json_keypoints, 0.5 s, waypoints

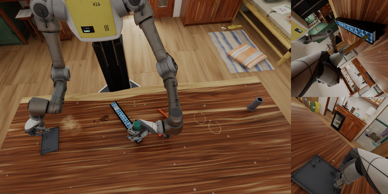R 573 -376 35, 6 9 -99, 24 -97 -7, 0, tips 18 39 122, 19 62 124, 7 47 80, -11 44 71. L 714 130 171, 61 -79 -4, 80 61 0, 0, tips 22 -64 116, 22 -40 73, 6 -39 73, -10 -36 66. Base. Camera 954 203 869, -56 4 -83, 11 99 -2
{"right": {"points": [566.2, -386.8, 154.5, 571.0, -366.4, 35.9, 575.9, -385.7, 34.5], "thumb": [17.8, 39.5, 122.1], "index": [18.9, 61.7, 123.5], "middle": [6.7, 46.9, 80.0], "ring": [-11.0, 43.6, 71.2]}, "left": {"points": [641.6, 224.9, 175.2, 722.3, 135.7, 170.7, 706.4, 123.5, 170.6], "thumb": [22.4, -63.5, 115.7], "index": [21.8, -40.3, 73.2], "middle": [5.8, -39.3, 72.8], "ring": [-9.7, -36.3, 66.3]}, "base": [0.0, 0.0, 0.000]}

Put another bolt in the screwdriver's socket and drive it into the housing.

{"right": {"points": [565.9, -386.9, 154.6, 570.7, -366.5, 36.0, 575.6, -385.8, 34.5], "thumb": [17.9, 39.2, 122.0], "index": [18.8, 61.6, 123.5], "middle": [6.5, 47.0, 79.6], "ring": [-11.0, 43.7, 71.1]}, "left": {"points": [675.8, 245.8, 171.2, 755.0, 155.7, 160.5, 739.7, 143.9, 165.8], "thumb": [23.5, -71.1, 110.9], "index": [21.7, -47.2, 62.1], "middle": [5.9, -49.4, 64.0], "ring": [-11.0, -44.9, 58.6]}, "base": [0.1, -0.1, 0.000]}
